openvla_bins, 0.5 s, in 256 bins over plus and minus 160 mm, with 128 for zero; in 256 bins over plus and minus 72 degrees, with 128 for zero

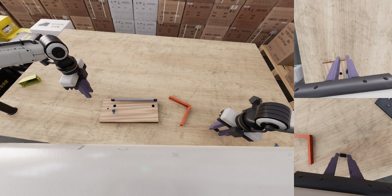R 331 153 548, -2 40 92, 78 57 -23, 35. L -294 -25 587, 0 52 86, 0 -86 52, 23. Base. Camera 597, 0 -52 -86

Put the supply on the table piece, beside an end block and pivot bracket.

44 121 108 125 107 188 66 128 128 128 128 128 128 45 128 128 128
